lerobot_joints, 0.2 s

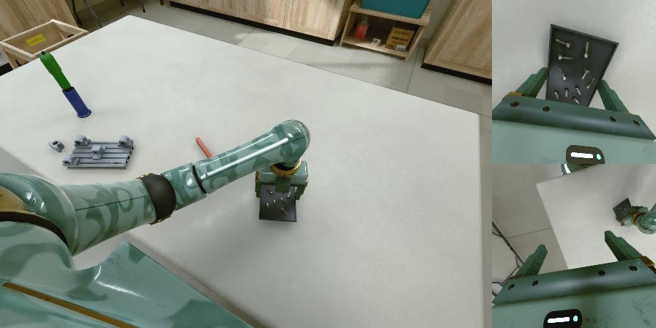R joints 134 45 -91 113 -101 128 -154, 370 -183 467, 1 0 -100, 0 100 0, 110. L joints 38 15 -41 89 78 -130 -67, 470 133 34, 0 0 -100, 44 -90 -1, 96. Torso joints 333. Base. Camera 134 38 602, 53 31 -79, 50 -87 0
{"right_j1.pos": 134.1, "right_j2.pos": 44.6, "right_j3.pos": -90.7, "right_j4.pos": 112.8, "right_j5.pos": -101.2, "right_j6.pos": 128.0, "right_j7.pos": -153.9, "right_grip.pos": 100, "left_j1.pos": 38.1, "left_j2.pos": 15.2, "left_j3.pos": -40.9, "left_j4.pos": 89.1, "left_j5.pos": 78.1, "left_j6.pos": -129.7, "left_j7.pos": -66.7, "left_grip.pos": 87, "t1.pos": 332.8, "forward.pos": 0.0, "left.pos": 0.0, "turn_left.pos": 0.0}

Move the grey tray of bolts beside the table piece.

{"right_j1.pos": 134.0, "right_j2.pos": 44.7, "right_j3.pos": -90.7, "right_j4.pos": 113.0, "right_j5.pos": -101.2, "right_j6.pos": 127.9, "right_j7.pos": -153.7, "right_grip.pos": 100, "left_j1.pos": 40.1, "left_j2.pos": 16.8, "left_j3.pos": -40.1, "left_j4.pos": 93.8, "left_j5.pos": 87.4, "left_j6.pos": -138.8, "left_j7.pos": -58.7, "left_grip.pos": 78, "t1.pos": 333.4, "forward.pos": -0.1, "left.pos": 0.1, "turn_left.pos": 0.0}
